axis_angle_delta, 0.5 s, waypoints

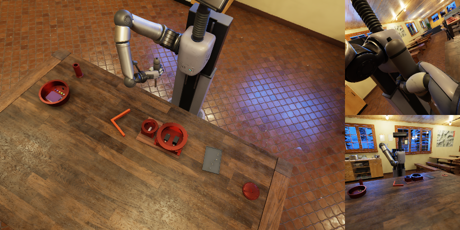R 191 -147 245, -97 -18 -15, -18 98 0, 0, tips 14 39 102, 17 47 104, 4 46 103, -10 44 102. Base. Camera 977 258 1168, -50 -17 -85, -47 88 10

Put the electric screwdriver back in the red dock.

position: -0.7 -19.7 0.5; rotation: -0.01 0.00 1.00 34.9; thumb: 0.3 0.6 -0.2; index: 0.0 -0.9 -0.4; middle: 0.0 -0.1 0.0; ring: -0.1 0.0 0.0
base: 0.0 0.0 0.0
